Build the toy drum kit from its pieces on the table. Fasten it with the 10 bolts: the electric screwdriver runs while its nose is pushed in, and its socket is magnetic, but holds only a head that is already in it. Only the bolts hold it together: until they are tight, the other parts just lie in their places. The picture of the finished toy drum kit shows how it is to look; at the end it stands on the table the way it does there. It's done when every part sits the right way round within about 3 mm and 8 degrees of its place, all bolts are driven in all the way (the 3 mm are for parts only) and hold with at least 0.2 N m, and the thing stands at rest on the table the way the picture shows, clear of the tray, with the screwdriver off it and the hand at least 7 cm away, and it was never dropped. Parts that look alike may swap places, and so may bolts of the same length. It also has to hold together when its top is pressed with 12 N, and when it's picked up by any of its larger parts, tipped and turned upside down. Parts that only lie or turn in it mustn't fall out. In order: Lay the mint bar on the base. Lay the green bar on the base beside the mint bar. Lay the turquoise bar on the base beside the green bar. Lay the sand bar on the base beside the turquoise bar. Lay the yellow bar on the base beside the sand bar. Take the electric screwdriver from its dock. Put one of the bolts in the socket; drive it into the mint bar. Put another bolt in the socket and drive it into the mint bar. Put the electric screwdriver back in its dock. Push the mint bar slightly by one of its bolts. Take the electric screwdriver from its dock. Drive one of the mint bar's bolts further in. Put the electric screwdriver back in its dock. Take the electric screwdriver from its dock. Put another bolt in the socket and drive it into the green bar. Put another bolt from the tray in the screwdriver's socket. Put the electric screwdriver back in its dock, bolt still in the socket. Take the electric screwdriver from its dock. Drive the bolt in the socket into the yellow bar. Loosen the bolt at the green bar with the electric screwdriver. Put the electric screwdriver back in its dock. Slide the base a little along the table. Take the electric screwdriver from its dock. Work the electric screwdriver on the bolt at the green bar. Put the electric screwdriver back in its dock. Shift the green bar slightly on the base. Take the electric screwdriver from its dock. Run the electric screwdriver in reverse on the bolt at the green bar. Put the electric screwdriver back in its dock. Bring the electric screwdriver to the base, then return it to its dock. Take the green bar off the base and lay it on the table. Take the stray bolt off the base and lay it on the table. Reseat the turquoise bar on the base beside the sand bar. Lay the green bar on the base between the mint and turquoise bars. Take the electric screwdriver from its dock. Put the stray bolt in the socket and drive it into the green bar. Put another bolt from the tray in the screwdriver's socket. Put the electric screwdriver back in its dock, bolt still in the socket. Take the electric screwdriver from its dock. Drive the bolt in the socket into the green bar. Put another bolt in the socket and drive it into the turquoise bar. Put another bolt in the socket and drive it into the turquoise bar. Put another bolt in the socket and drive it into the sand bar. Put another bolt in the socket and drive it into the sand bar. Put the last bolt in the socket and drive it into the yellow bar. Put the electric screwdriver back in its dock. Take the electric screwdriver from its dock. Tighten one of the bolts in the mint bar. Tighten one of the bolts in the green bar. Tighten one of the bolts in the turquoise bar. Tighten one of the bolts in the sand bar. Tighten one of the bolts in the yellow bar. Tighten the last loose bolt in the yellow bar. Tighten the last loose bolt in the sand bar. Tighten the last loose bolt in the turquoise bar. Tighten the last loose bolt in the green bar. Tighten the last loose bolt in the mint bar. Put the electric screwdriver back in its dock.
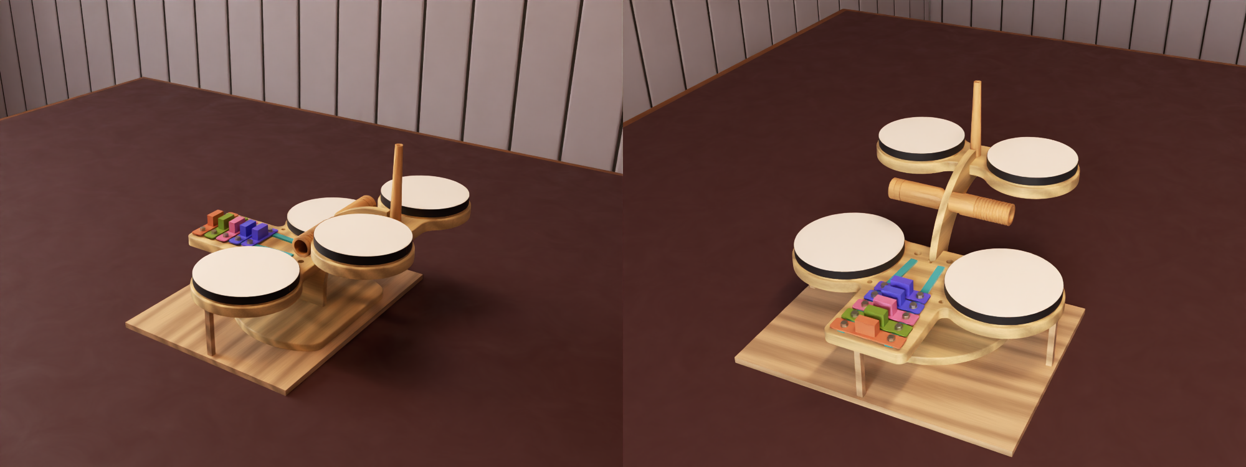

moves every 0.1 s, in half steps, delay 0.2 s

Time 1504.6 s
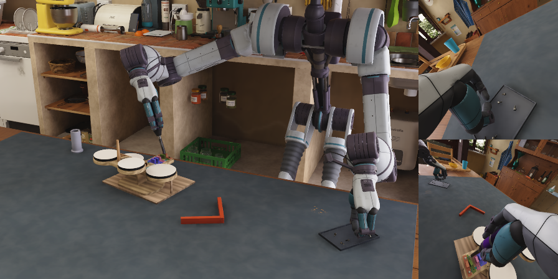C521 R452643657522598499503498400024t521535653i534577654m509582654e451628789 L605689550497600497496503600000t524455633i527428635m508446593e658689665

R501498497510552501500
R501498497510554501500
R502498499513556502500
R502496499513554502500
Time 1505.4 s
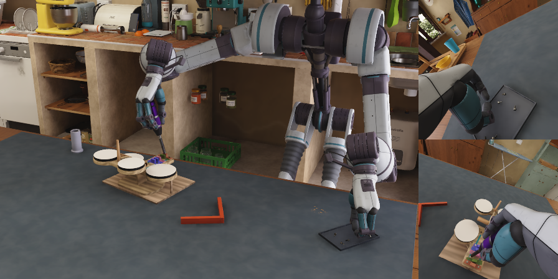C521 R452643656521598499432514428024t521535653i534577654m509582654e449625784 L605689550497600497496503600000t524455633i527428635m508446593e658689665

R503498498513548502500
R502498499512538500500e495502451
R502498499510526501500e489482471
R500496500506514501500
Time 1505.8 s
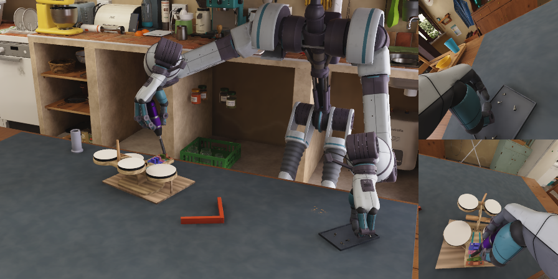C521 R452643655521598500411519459024t521535653i534577654m509582654e448628773 L605689550497600497496503600000t524455633i527428635m508446593e658689665

hold
hold
hold
hold
hold
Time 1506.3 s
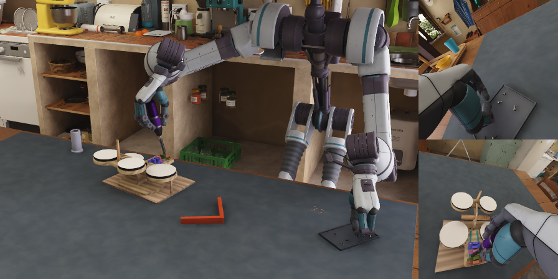C521 R453643655521598501409519462024t521535653i534577654m509582654e448626771 L605689550497600497496503600000t524455633i527428635m508446593e658689665

hold
hold
hold
hold
hold
hold
hold
Rt502521494
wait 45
R501504502
R504508502
R504510502
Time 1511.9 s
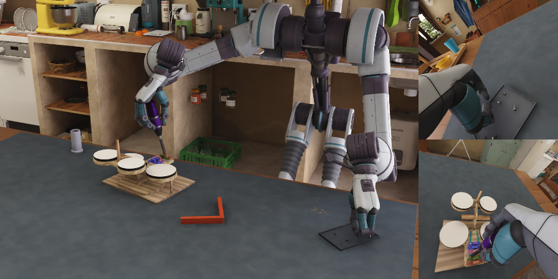C521 R453643655521598501409519462024t522535653i534577654m509582654e448626771 L605689550497600497496503600000t524455633i527428635m508446593e658689665

R504508502
R504508502
R503506501
hold
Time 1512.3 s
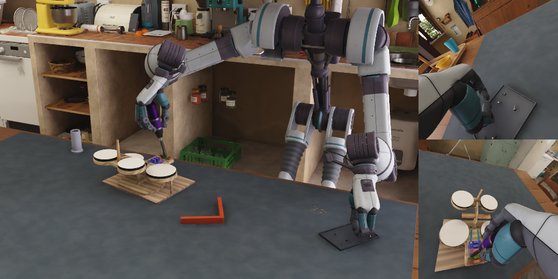C521 R453645656521598501409519462024t522535653i534577654m509582654e448627772 L605689550497600497496503600000t524455633i527428635m508446593e658689665

hold
hold
hold
hold
hold
Rt501521494
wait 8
Rm500488496
hold
R497498499
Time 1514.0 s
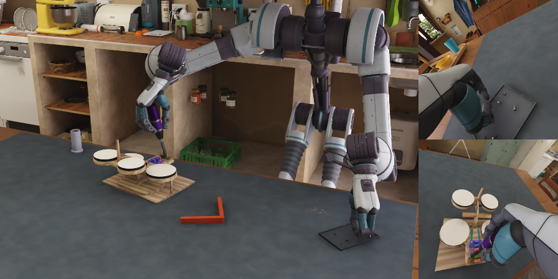C521 R453646656521598501409519462024t522535653i534577654m509582654e448627773 L605689550497600497496503600000t524455633i527428635m508446593e658689665

Rm499488495
Rt501520494i498494498
hold
hold
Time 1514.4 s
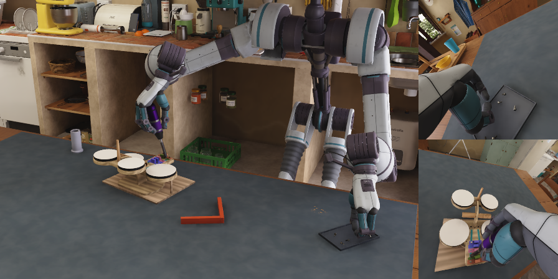C521 R453646655521598501409519462024t521535653i534578654m509582654e448627773 L605689550497600497496503600000t524455633i527428635m508446593e658689665

Ri499493497
Rt502521494i499492498m500487495
Ri499492498
Rt502523493i499491498m500486495
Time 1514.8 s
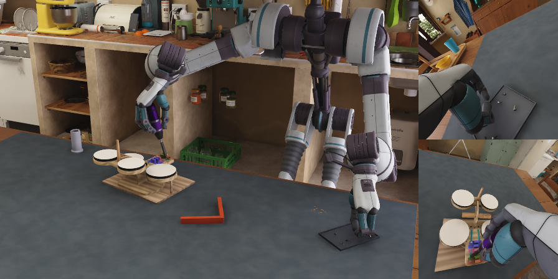C521 R453646655521598501409519462024t522535653i533578654m509582654e448627773 L605689550497600497496503600000t524455633i527428635m508446593e658689665

Rt501523493
Rt501522493i498492497
hold
Rt501521494m499487495
